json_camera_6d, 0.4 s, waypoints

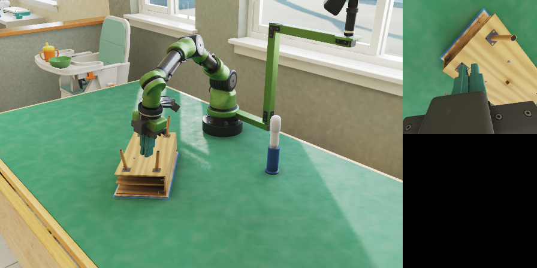R -162 51 1226, -14 86 50, -78 -40 48, 6. Camera 717, 0 -91 -42
{"arm": {"position": [-0.162, 0.051, 1.226], "rotation": [-0.614, 0.319, -0.722, -0.777, -0.404, 0.482], "gripper": 0.006}}

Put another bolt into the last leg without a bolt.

{"arm": {"position": [-0.157, 0.085, 1.229], "rotation": [-0.471, 0.457, -0.755, -0.881, -0.199, 0.430], "gripper": 0.000}}
